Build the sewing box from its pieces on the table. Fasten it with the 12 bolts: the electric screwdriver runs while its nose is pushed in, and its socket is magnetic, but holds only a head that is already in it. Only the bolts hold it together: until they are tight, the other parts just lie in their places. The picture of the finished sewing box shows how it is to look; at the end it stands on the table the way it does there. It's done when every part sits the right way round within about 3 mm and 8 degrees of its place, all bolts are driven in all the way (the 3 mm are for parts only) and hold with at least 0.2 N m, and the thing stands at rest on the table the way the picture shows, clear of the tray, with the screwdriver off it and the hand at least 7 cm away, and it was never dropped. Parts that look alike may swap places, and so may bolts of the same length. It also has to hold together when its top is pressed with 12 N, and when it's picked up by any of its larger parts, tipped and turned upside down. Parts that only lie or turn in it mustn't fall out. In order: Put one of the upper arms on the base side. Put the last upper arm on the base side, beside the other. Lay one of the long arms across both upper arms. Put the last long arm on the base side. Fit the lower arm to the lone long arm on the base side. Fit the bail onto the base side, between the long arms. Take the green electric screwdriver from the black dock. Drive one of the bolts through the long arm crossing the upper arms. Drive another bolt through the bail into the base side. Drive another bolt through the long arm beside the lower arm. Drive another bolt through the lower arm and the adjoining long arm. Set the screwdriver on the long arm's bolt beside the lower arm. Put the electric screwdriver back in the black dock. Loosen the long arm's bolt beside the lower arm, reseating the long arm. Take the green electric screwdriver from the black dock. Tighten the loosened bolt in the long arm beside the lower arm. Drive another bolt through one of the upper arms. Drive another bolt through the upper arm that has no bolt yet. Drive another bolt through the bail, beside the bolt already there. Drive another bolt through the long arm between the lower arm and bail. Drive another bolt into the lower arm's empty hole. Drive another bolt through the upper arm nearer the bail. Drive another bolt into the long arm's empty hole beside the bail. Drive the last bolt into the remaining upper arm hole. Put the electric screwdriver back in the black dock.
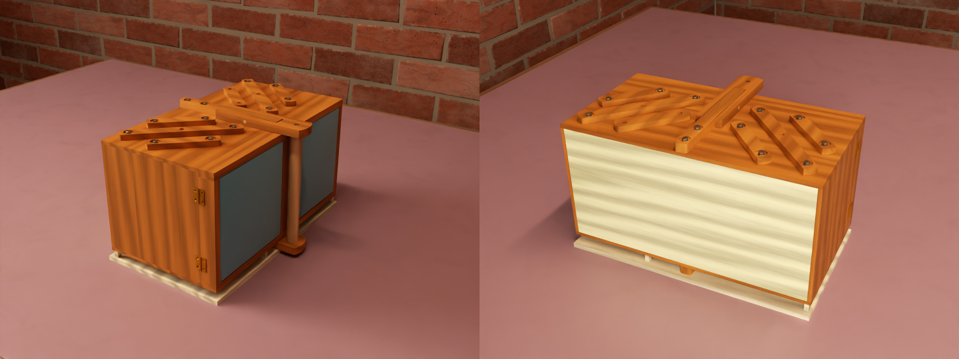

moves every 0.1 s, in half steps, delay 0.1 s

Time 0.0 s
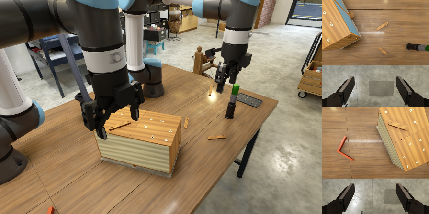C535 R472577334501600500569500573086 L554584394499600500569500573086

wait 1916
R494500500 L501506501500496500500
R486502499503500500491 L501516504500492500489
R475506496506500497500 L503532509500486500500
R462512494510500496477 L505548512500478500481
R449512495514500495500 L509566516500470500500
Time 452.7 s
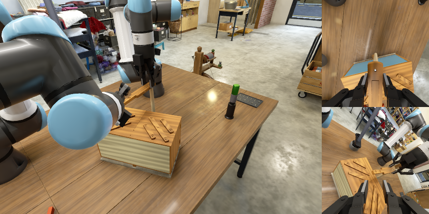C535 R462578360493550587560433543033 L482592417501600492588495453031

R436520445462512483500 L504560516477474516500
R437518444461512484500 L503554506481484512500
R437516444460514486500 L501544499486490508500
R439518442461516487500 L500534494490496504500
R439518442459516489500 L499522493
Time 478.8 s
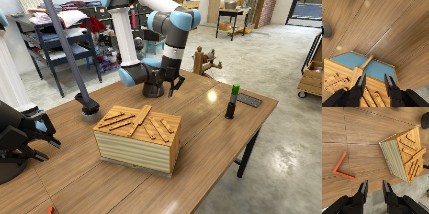C535 R427589327529591529563459566033 L501601417476597494597524503041

L579500541505468526508
L582500541506468527500
L582500544509468527500
L582500544510470529500
L580502543510472529500
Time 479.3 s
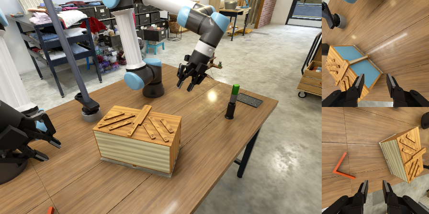C535 R427589327529591529563459566033 L525601429453587486580549535049

L583502543512472530500
L583500543513474529500
L582502544516474529500
L579504544517474530500
L579504544517476533500
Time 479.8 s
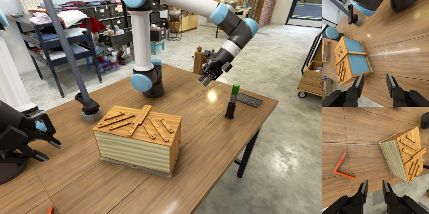C535 R427589327529591529563459566033 L546601440437575481555561558049

L579504541517478533506
L581504540519480532500
L581502540519480532500
L582500541520482533500
L582500541521484535500
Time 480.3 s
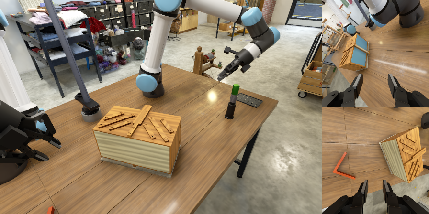C535 R427589327529591529563459566033 L568601452421557476521561576055

L581500540523484533500
L579502538523484533500
L575512531523486536500
L570526520524488538500
L563542507524490538500
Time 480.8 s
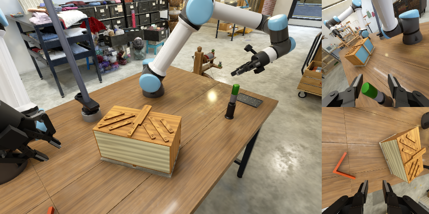C535 R427589327529591529563459566033 L592602463410534473489542590055

R499500501 L554556494525492536500
L545570480527494538500
R500500500 L537576469525494536500
L528576463523496533500
L518568464520498530500
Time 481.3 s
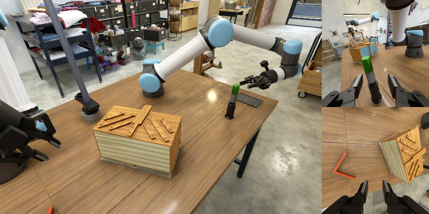C535 R427589327529591529563459566033 L603618459405512472474516595055

L504554469516498523500
L491538476512498516500
L481520482507500510500
L478514488503500506500
L482502492
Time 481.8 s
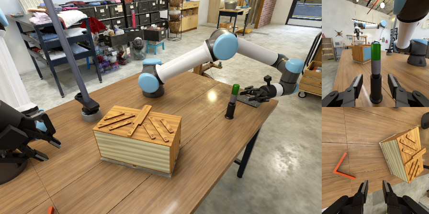C535 R427589327528591529563459566033 L602629452404499472472500596055

L487500495
hold
hold
hold
hold
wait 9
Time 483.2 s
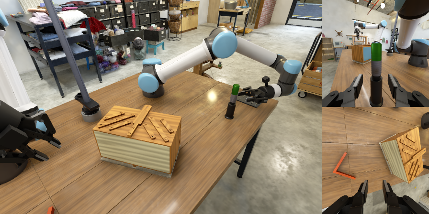C535 R427589327528591529563459566033 L600629451404499471471500596055

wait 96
L497500500
L490500498
L482500495
L471500492
L462500491
L462498491
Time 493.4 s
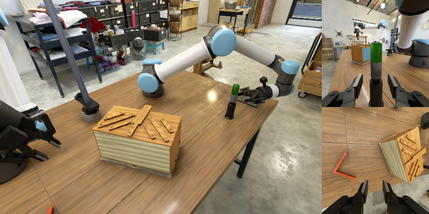C535 R427589327528591529563459566033 L595629450404499471471500596055

L466500493501500499500
L473500495
L482500495
L489500497
L493502498
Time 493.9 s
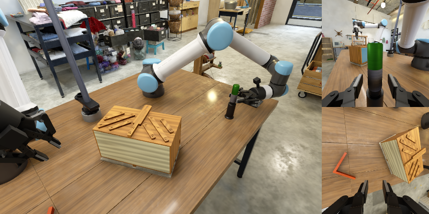C535 R427589327528591529563459566033 L588629449404499471471500596055

hold
hold
L500498500500500500460
L500500500500500500460
L500500500500500500460
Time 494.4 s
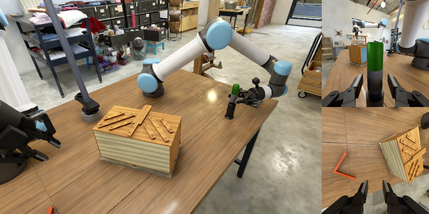C535 R427589327528591529563459566033 L587629448404499471471500596045

L499500501500500500490
L499500501500500500490
L499500501500500500490
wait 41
R501500501
R507500507 L500498500
R515498516500498503500 L500492500
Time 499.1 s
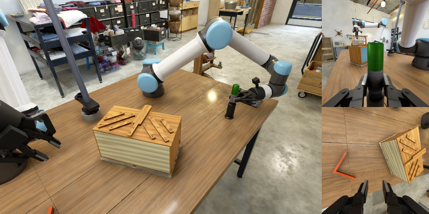C535 R427589327528591529563459566033 L587629448404500471471500596031

R524498526500498506500 L500478500
R535496535500500506505 L500464500
R551494546500498508500 L500450500
R560496553498498510500 L499438501
R563498556498498510500 L497426500
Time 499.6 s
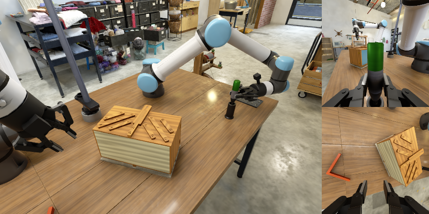C535 R436588336523593529564463567038 L587622448404500471471500596031

R563498559498498510500 L492424497501500499500
R566496559497500508500 L479430489502498493500
R567494561497500508506 L467442482503494486500
R564494560497500508500 L451456474506492480500
R564496560497498506500 L438466468508490476500
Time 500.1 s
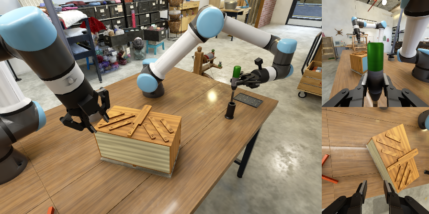C535 R454587352513596527567472569038 L582603446405506469469500595031

R563496559496498504500 L428476460507488475500
R561496558494500505500 L424484456507488478500
R563494559494500505500 L421492456505488482500
R564494558494500505505 L420500457502488487500
R563496556494500505500 L420510457500486494500
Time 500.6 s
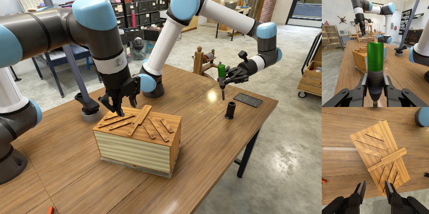C535 R471585368506597521568480571044 L562598435412526461460501592031

R564496558496500504500 L421518459497486500500
R566496556494500503500 L422528460495486507500
R567494558494500503500 L425534460492486512500
R564496560493500504500 L426534462489486518500
R561496560491500503500 L432532465489488521500
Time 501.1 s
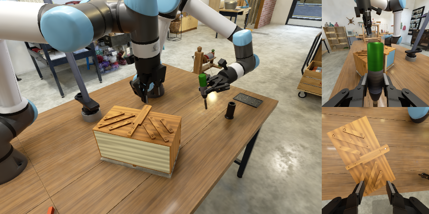C535 R489584384501599515569488572049 L540604424416521449449503586031

R563498559493500501500 L442530469491490522500
R566498559494500500500 L456522476491490519500
R564498558493500498500 L472516485492492515500
R563496556492500500500 L485510492495496510500
R564496555492500500500 L494504497
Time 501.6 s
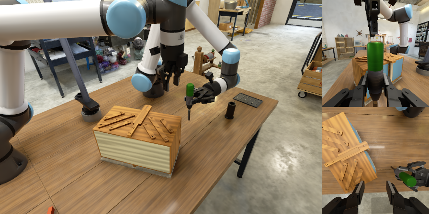C535 R507583401499600508569495572049 L526611416420502441441500580031

R562498552493500498500 L499500499
R555506547494500497500
R545514540496500498500
R531514528
R519514518499500499500
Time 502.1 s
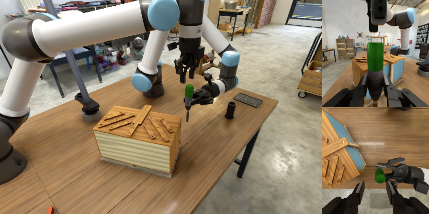C535 R523584415500600501569500573049 L525611416420500440440499580031

R510512507
R501510501
hold
R500500500
hold
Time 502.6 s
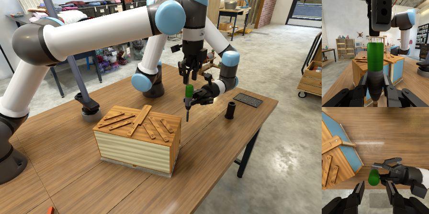C535 R525586417500600500569499573049 L525611416420500440440499580031

hold
hold
R500500500
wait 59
R500506500
R499514501
R499528499
R497542497503500500500
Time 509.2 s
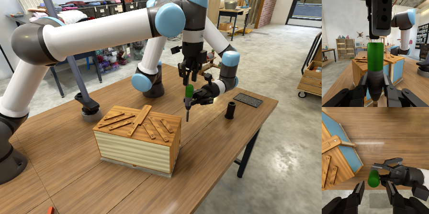C535 R525588417500600500569499573049 L525611416420500440440499580031

R499548496
R500540497
R497532500
R497524500
R499516501
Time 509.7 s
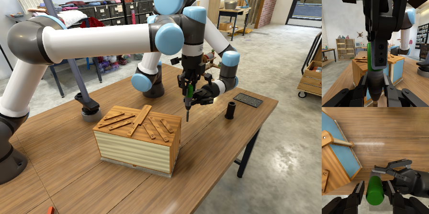C535 R525600416500600502569499573049 L525611416420500440440500580031

R501510501
hold
R500502500
R500500500500500500460
R500500500500500500460
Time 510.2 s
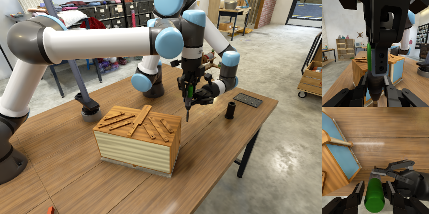C535 R525601416500600502569499573046 L525611416420500440440499580031

R500500500500500500460
R500500500500500500490 L499498499499500501500
R500502500500500500490
R500500500500500500490
R501500501
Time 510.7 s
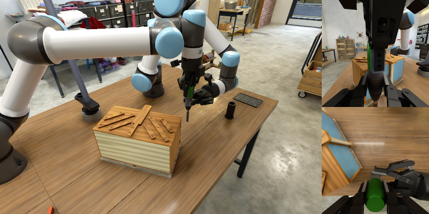C535 R525601416500600501569499573031 L525611416420500440440500580031

hold
hold
R500500500501500499500
hold
hold
hold
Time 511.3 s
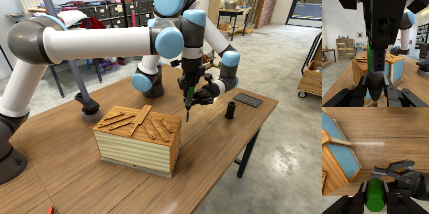C535 R525601416500600501569499573031 L525611416420500440440500580031

hold
hold
hold
hold
hold
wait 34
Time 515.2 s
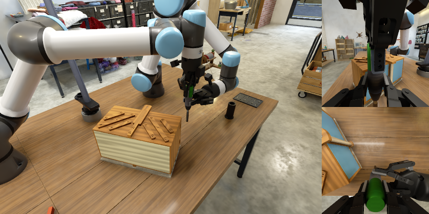C535 R525601416500600502568499573031 L525611416419500441441500581031

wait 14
L500500500500498500514
L500500500500498500511
R500500500
hold
L500500500500498500510
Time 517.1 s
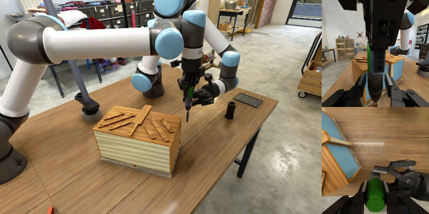C535 R525602416500600502569499573031 L525611416420500440440499580042

hold
hold
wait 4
L501500501
L507500505
L515498510
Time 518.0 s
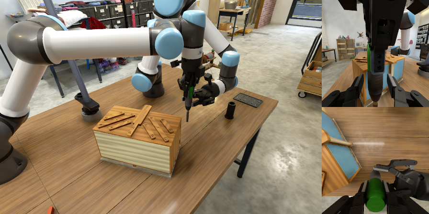C535 R525602416500600502569499573031 L525611416420500440440499580052

L525498518
L537500528501502499500
L548502537503502494497
R500494494 L558502545508500488500
R499488484 L565502552512500483493
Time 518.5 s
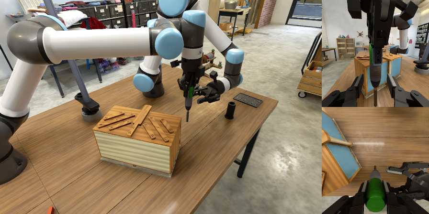C535 R525602416500600502569499573031 L533611422420502440440500580052

R503478470 L571502557516500479500
R504470458 L571504559519500477495
R502462443 L573506558518500475500
R500456432 L570508555516500477495
R500452426 L569512556516500479500
